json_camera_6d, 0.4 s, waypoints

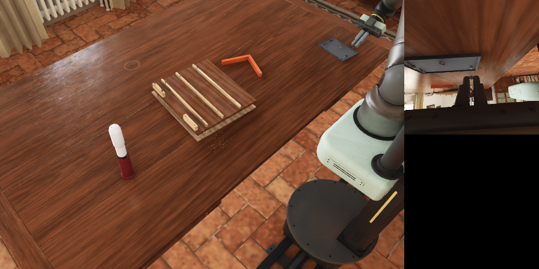R 673 -397 1505, -63 76 14, 63 60 -49, 6. Base. Camera 963, 0 -63 -77
{"arm": {"position": [0.673, -0.397, 1.505], "rotation": [0.461, 0.226, 0.859, 0.626, 0.604, -0.494], "gripper": 0.006}, "base": [0.000, 0.000, 0.000]}

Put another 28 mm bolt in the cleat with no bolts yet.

{"arm": {"position": [0.562, -0.385, 1.421], "rotation": [0.164, -0.103, 0.981, 0.786, 0.614, -0.067], "gripper": 0.000}, "base": [0.000, 0.000, 0.000]}
